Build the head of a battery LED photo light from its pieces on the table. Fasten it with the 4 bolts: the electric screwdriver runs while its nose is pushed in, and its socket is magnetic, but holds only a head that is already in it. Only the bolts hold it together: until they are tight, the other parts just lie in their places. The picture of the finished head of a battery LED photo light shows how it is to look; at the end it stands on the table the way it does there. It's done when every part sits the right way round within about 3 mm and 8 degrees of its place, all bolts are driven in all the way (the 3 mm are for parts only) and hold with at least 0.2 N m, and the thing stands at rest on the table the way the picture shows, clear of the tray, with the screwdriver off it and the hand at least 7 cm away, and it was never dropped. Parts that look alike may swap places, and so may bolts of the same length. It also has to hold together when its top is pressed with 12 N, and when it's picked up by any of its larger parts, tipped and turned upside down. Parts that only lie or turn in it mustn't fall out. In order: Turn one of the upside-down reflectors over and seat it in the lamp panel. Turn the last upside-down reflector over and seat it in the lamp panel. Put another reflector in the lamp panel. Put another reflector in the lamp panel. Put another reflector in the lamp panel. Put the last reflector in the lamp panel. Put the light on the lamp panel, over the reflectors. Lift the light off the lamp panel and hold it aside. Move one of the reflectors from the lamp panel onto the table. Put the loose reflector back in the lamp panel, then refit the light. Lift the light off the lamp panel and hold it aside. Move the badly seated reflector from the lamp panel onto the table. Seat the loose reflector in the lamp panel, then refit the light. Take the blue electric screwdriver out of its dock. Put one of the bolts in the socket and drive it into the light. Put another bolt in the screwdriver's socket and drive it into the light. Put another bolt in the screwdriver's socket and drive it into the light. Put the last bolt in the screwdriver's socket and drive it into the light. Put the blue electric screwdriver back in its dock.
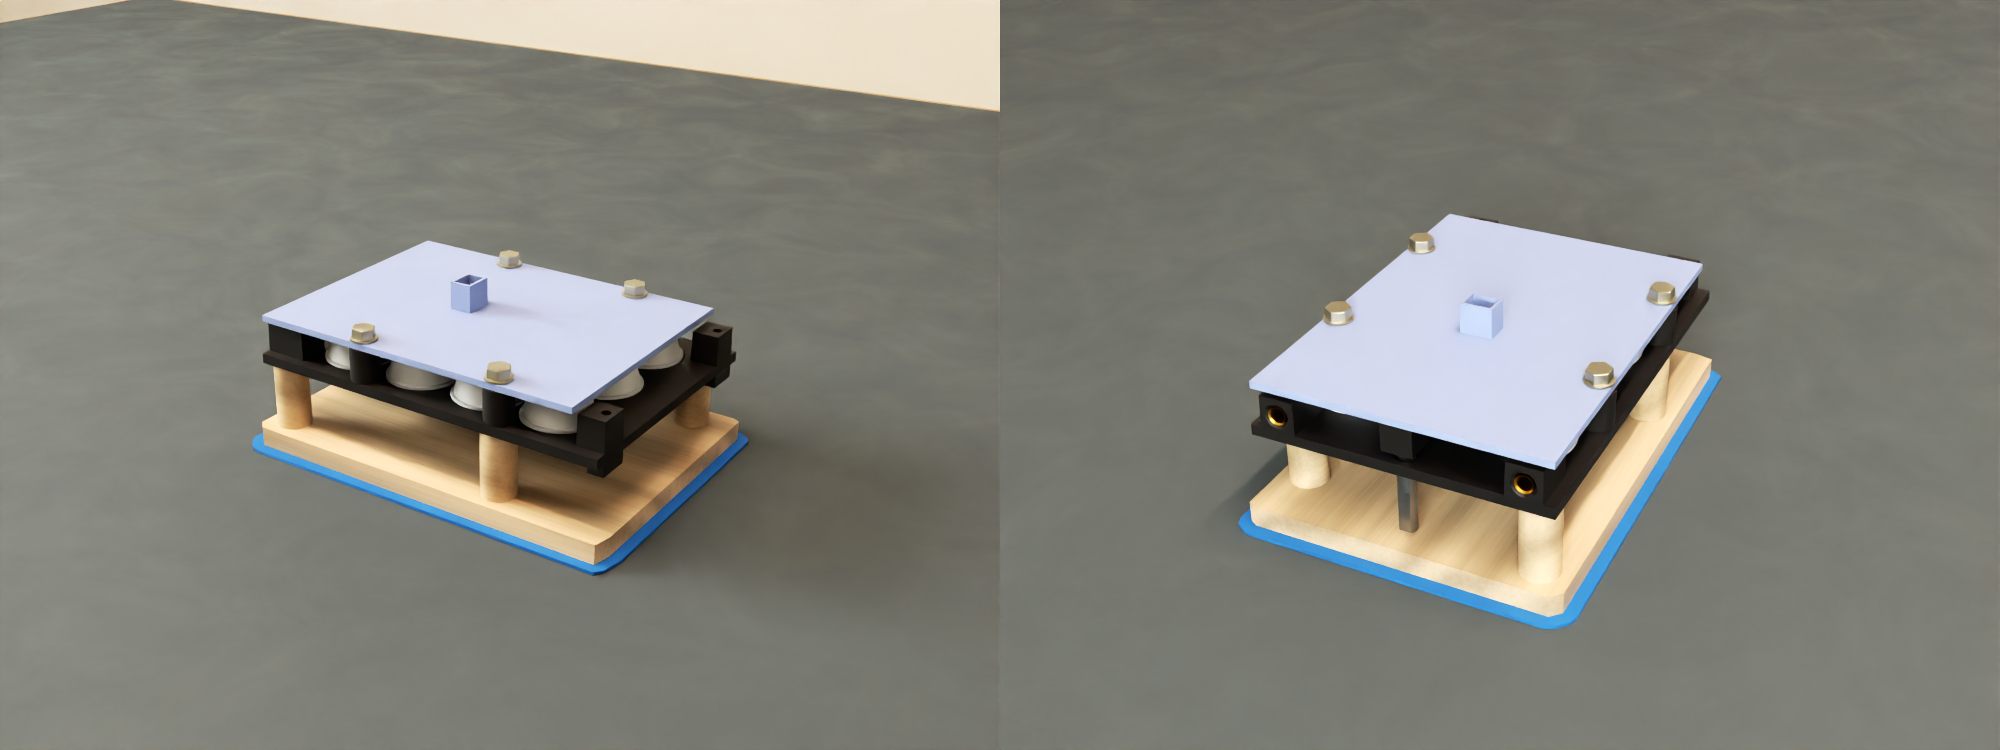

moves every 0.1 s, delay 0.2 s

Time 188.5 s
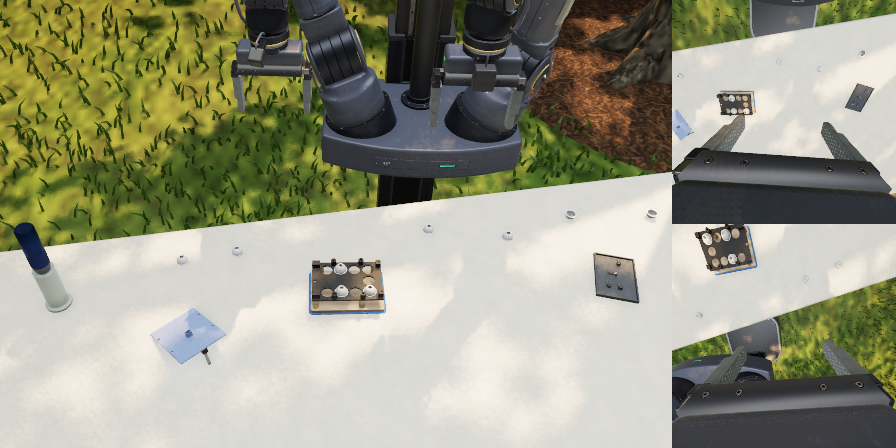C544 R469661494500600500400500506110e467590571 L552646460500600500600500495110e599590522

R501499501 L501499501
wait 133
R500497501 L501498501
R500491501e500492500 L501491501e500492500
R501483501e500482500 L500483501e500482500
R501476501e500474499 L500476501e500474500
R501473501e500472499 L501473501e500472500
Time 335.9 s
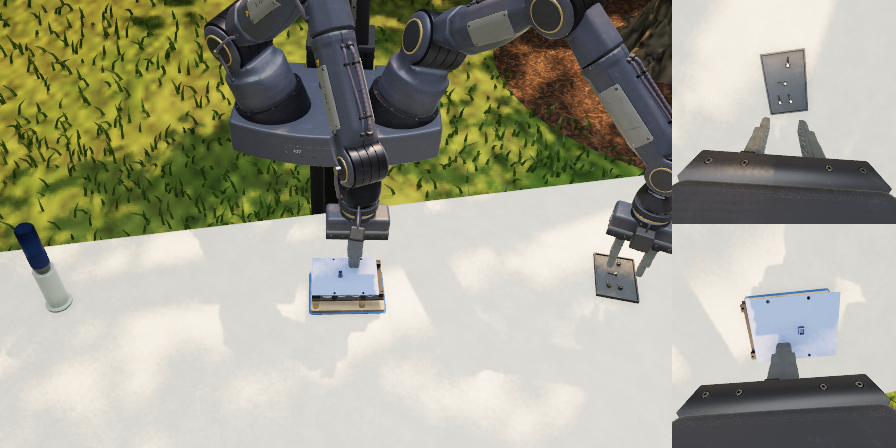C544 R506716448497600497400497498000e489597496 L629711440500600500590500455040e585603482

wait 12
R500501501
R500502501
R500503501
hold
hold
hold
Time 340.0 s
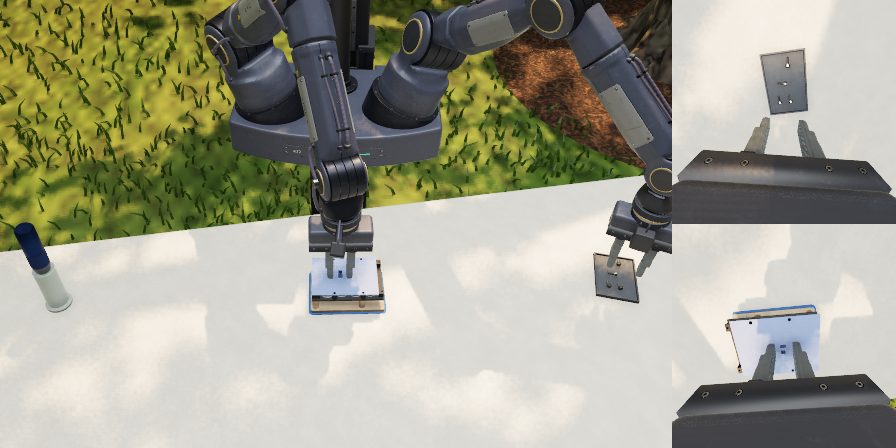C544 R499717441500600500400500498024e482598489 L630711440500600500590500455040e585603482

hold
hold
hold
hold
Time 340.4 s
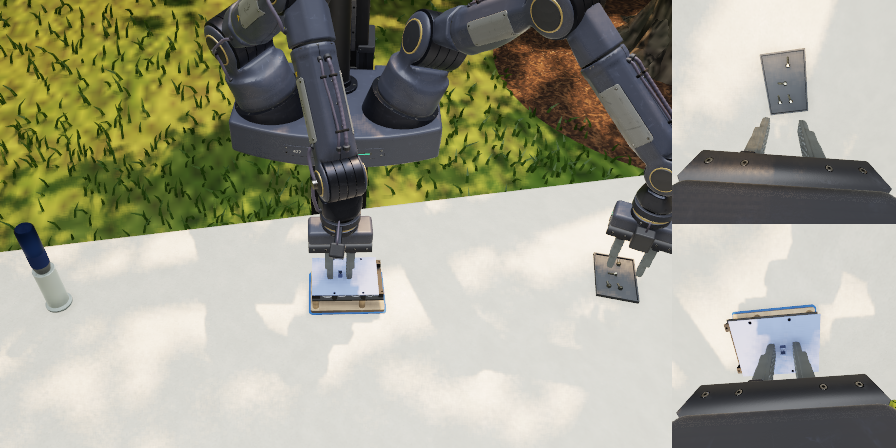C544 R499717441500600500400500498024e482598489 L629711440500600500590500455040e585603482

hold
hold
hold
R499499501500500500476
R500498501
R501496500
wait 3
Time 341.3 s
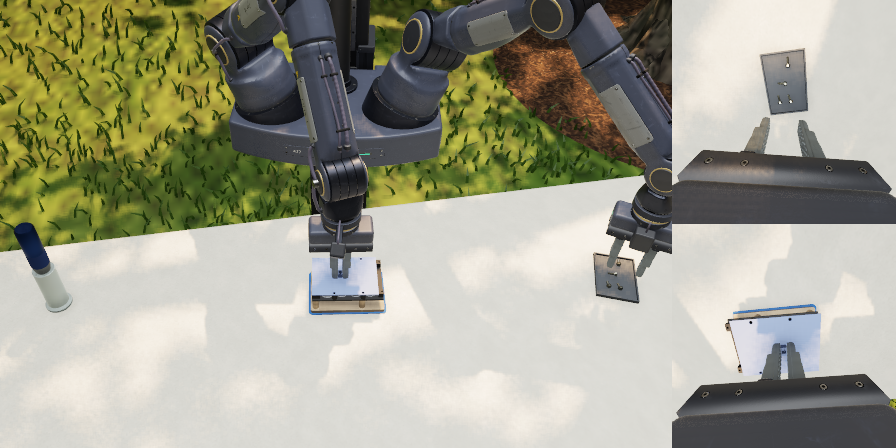C544 R499717441500600500400500498007e482598489 L629711440500600500590500455040e585603482

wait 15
R500498501
R500496501
R500492501
R500488500
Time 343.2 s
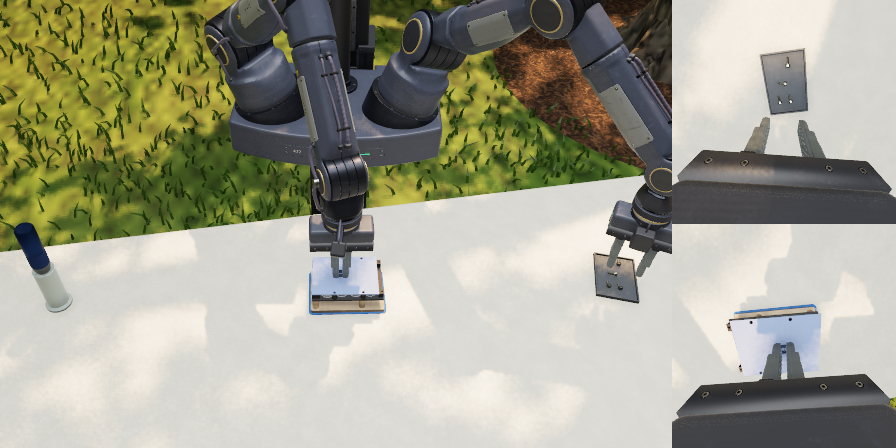C544 R499716441500600500400500498007e482598489 L629711440500600500590500455040e585603482

R500485500
R500484501
R500478501
R497472501
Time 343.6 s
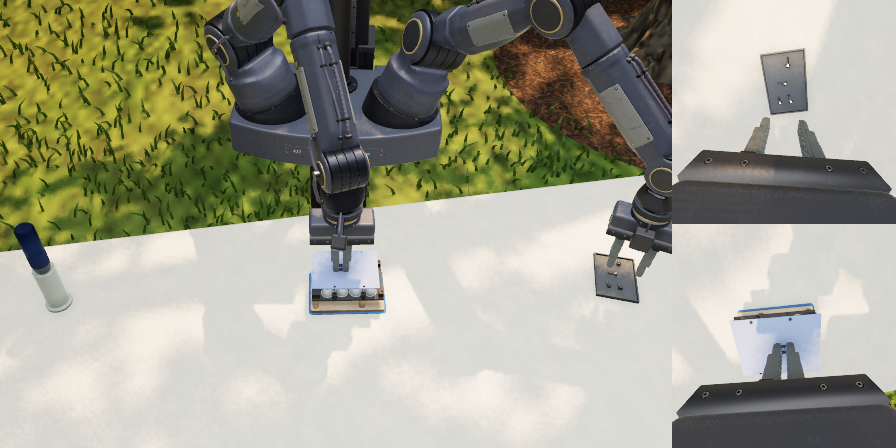C544 R499711441500600500400500499007e481596491 L629711440500600500590500455040e585603482

R487475503
R477481504
R463489504e481488504
R452495504
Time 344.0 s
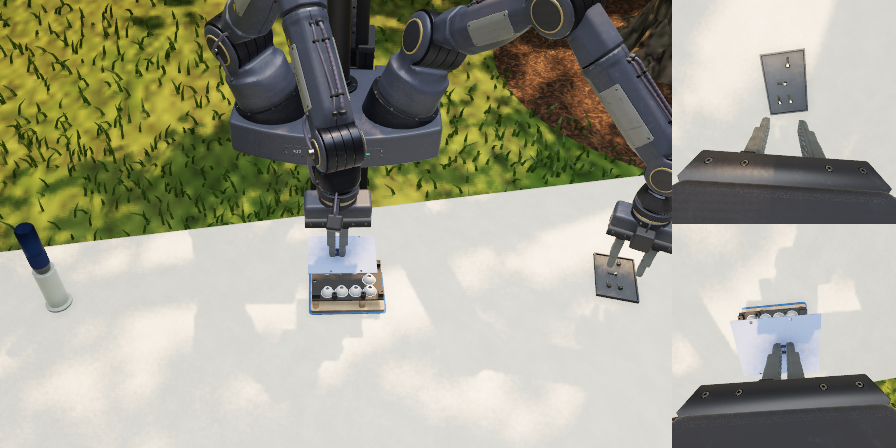C544 R496701442500600500400500498007e477590495 L630711440500600500590500455040e585603482

R447499504
R445499504
R446498505
R445497505
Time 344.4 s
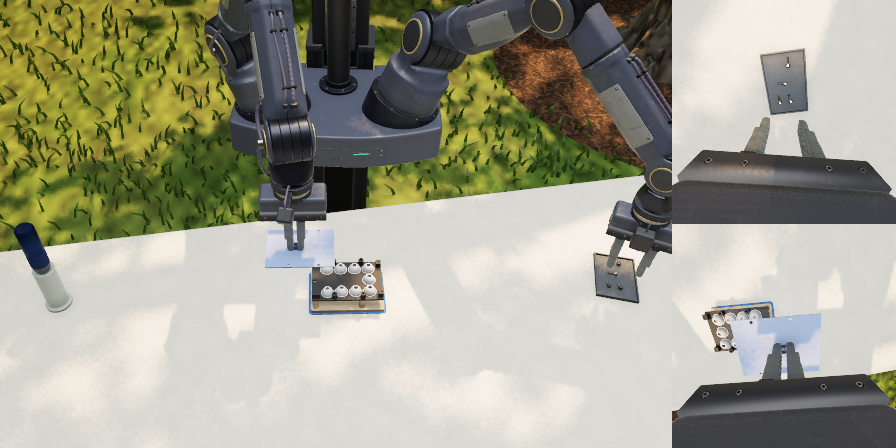C544 R476699443500600500400500498007e467585496 L629711440500600500590500455040e585603482

R445497505
R447498504
R456499504
R465500503
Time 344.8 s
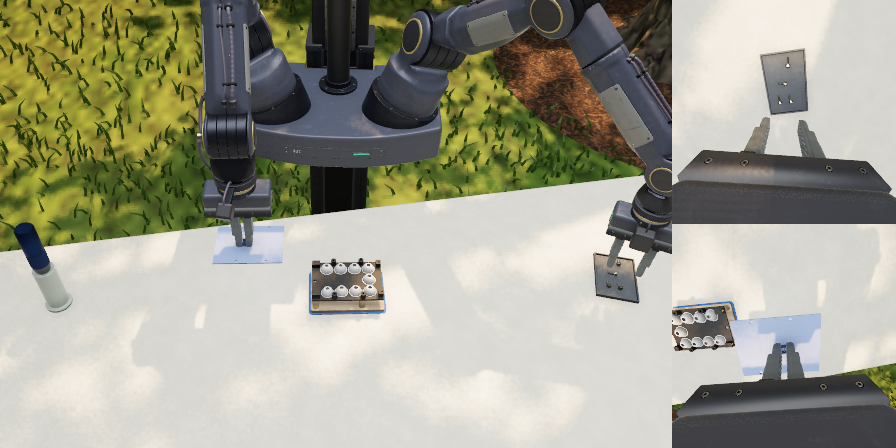C544 R453698444500600500400500498007e453582497 L629711440500600500590500455040e585603482

R478501502
R488501502
hold
R499499501
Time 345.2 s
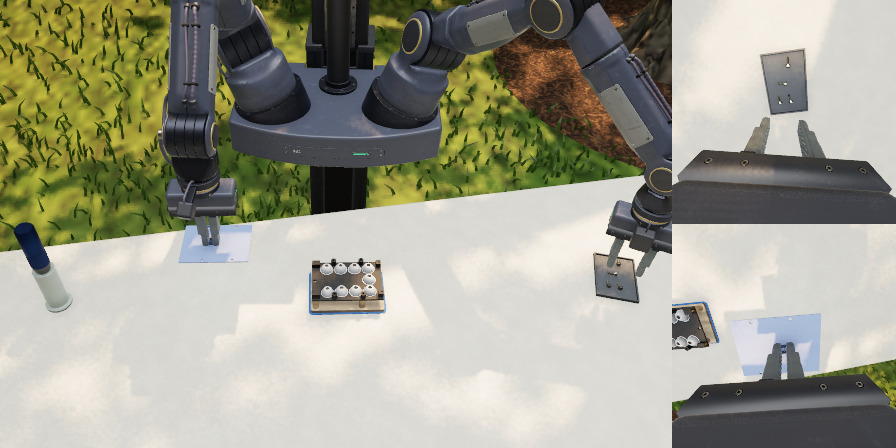C544 R441699445500600500400500498007e444581497 L629711440500600500590500455040e585603482

hold
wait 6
L499494501
L499483500
L495476500499502500500
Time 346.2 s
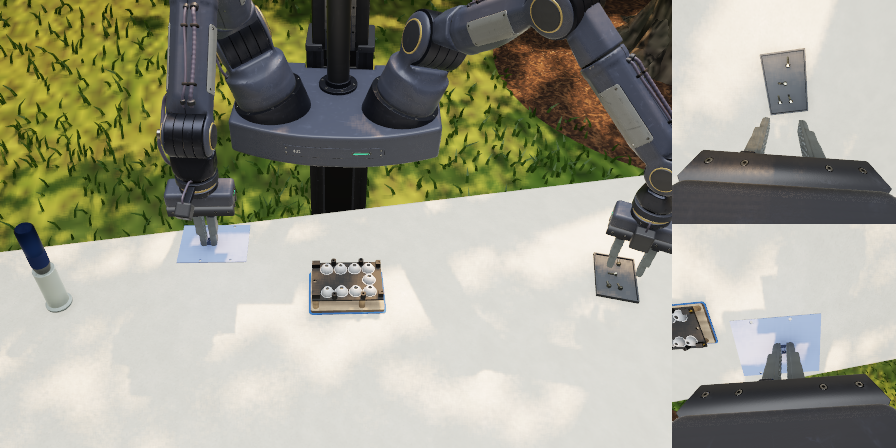C544 R440699445500600500400500498007e444581497 L629711440500600500590500455040e585603482

L488477502499505500500
L476484503500508500496
L463493503500510500500
L453500504500511500500
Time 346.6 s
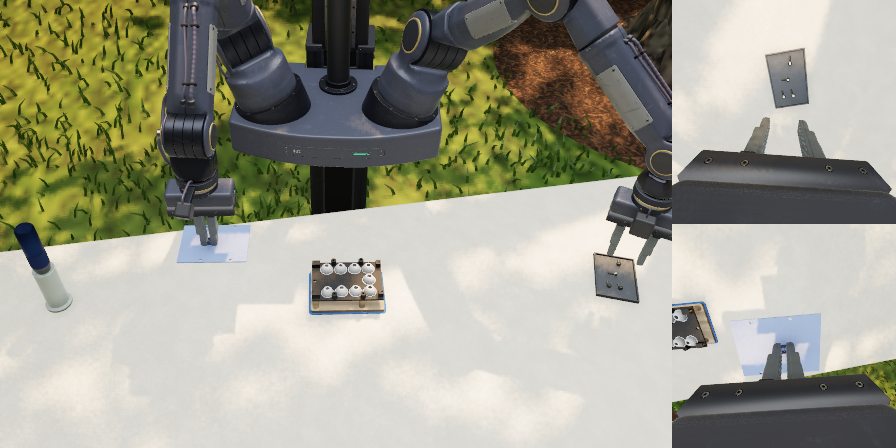C544 R440699445500600500400500498007e444581497 L626702440500600499587500451040e583598485

L447504507500511500500e476485503
L445504507500511500496
L443504506500511500500
L444503505500511500496
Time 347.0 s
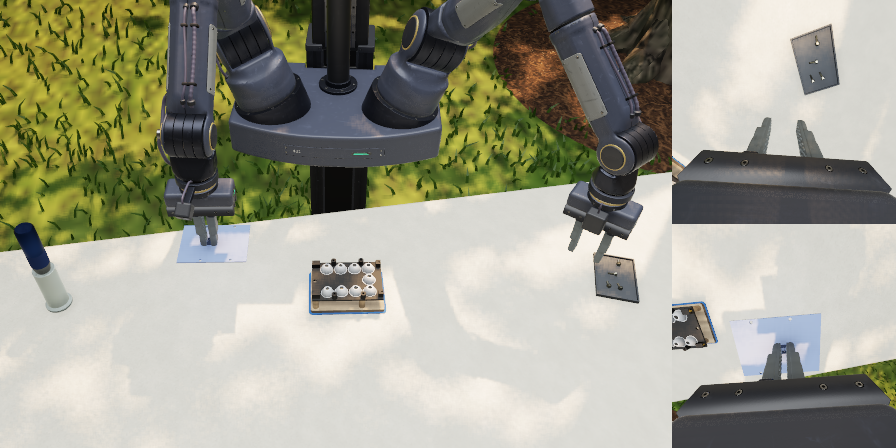C544 R440699445500600500400500498007e444581497 L606703442500600499578500438032e575590488

L444503504500511500500
L445502503500511500500
L443501502501511500500
L445500502501511500500
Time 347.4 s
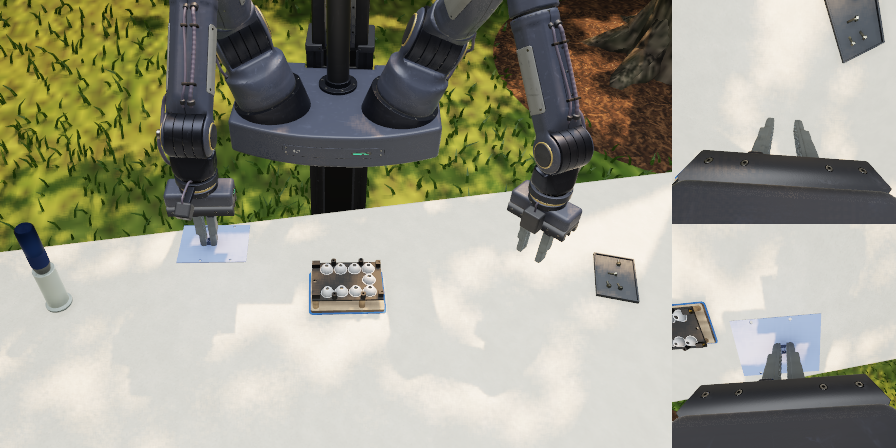C544 R440699445500600500400500498007e444581497 L582705443500600499567499426028e565585489

L446500503500511500500
L445501504500511501503e472497500
L447502506500511501500
L447503507500511500500
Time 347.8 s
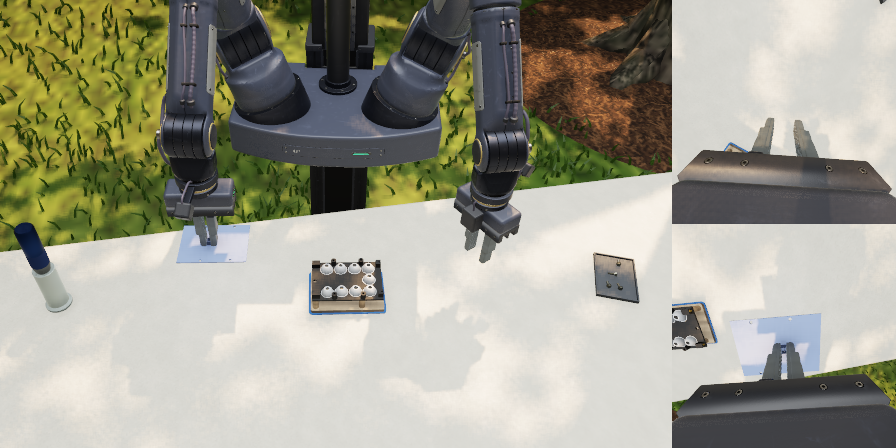C544 R440699445500600500400500498007e444581497 L558705444500600499554499416028e555583490

L445503506500511500500
L445504505500511500503
L446503504500511500495
L445503504500511501500
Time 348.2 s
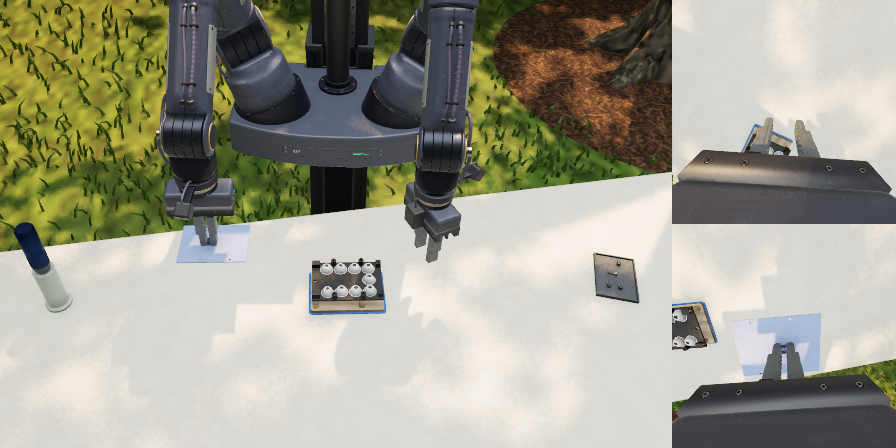C544 R440699445500600500400500498007e444581497 L535707446500600500539500408031e542583490

L446502504500511501500
L447503504500511500500e468508501
L447504503499511500500
L454506503500510501500
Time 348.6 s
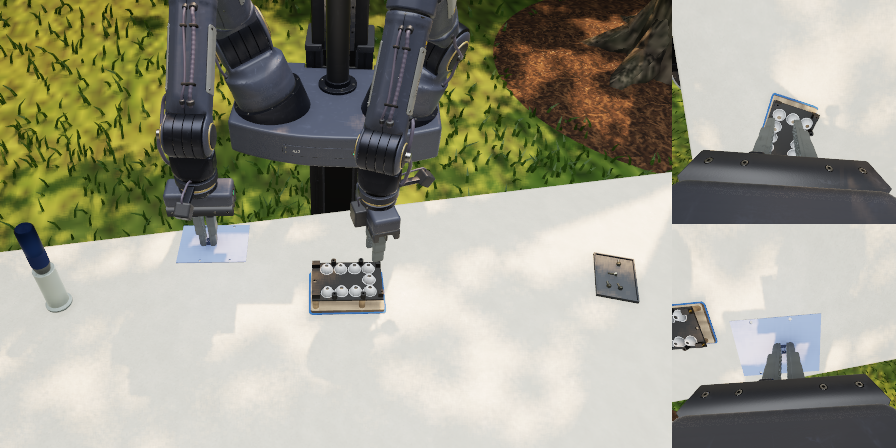C544 R440699445500600500400500498007e444581497 L512708447500600500524500403026e530585490

L464511503500510501500
L479515501500508500500
L490516502500506500500
L498512502
